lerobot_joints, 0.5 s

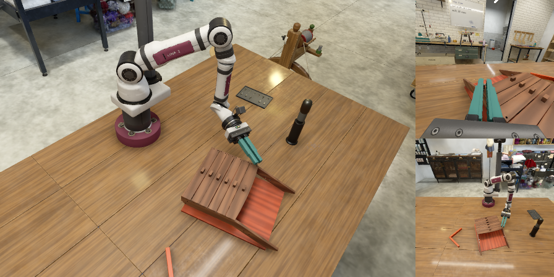R joints -43 58 122 -147 95 -29, 449 128 101, 93 -32 -18, -32 -95 0, 6. Camera 682 -484 829, -41 56 -72, 75 65 8
{"j1.pos": -42.5, "j2.pos": 57.7, "j3.pos": 121.8, "j4.pos": -146.9, "j5.pos": 94.9, "j6.pos": -28.9, "grip.pos": 8}

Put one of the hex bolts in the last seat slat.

{"j1.pos": -42.6, "j2.pos": 59.0, "j3.pos": 120.8, "j4.pos": -147.1, "j5.pos": 95.2, "j6.pos": -28.7, "grip.pos": 0}
